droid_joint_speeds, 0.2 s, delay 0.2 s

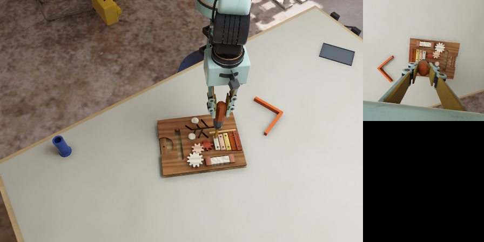R joints 40 49 105 1 24 -14, 633 -499 216, 4 -3 -100, -46 -89 0, 33. Torso joints 295. Base. Camera 1098 -937 1103, -47 29 -83, 54 84 -1

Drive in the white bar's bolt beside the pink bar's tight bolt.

[0.00, 0.00, 0.00, -0.01, 0.00, 0.01, 1.00, 0.000, 0.000, 0.000, 0.00]
